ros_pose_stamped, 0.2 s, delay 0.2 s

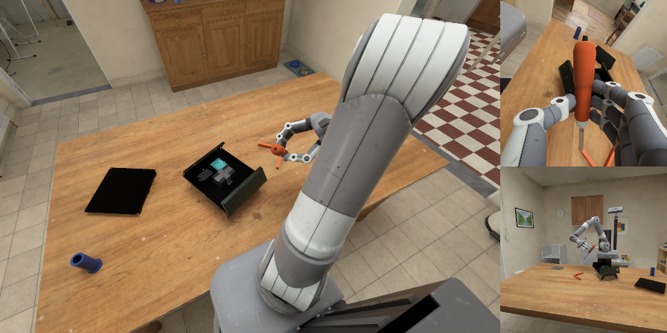R 380 -181 270, 21 82 -53, 92 2 38, 22, tips 0 -25 175, 30 21 177, 0 21 178, -30 21 178. Base. Camera 8 124 775, 56 -26 -79, -42 -91 0
pose: {position: {x: 0.3796, y: -0.1808, z: 0.2698}, orientation: {x: -0.547, y: -0.684, z: -0.439, w: 0.201}}
gripper: {position: 0.0219}
thumb: {thumb_x: 0.0000, thumb_y: -0.0247, thumb_z: 0.1753}
index: {index_x: 0.0303, index_y: 0.0207, index_z: 0.1774}
middle: {middle_x: 0.0000, middle_y: 0.0205, middle_z: 0.1782}
ring: {ring_x: -0.0303, ring_y: 0.0208, ring_z: 0.1782}
base: {forward: 0.0000, left: 0.0000, turn_left: 0.000}

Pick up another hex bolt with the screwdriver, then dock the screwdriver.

pose: {position: {x: 0.3848, y: -0.0842, z: 0.2859}, orientation: {x: -0.494, y: -0.699, z: -0.434, w: 0.280}}
gripper: {position: 0.0070}
thumb: {thumb_x: 0.0000, thumb_y: -0.0027, thumb_z: 0.1661}
index: {index_x: 0.0303, index_y: 0.0098, index_z: 0.1727}
middle: {middle_x: 0.0000, middle_y: 0.0075, middle_z: 0.1732}
ring: {ring_x: -0.0303, ring_y: 0.0081, ring_z: 0.1736}
base: {forward: -0.0001, left: 0.0000, turn_left: 0.000}
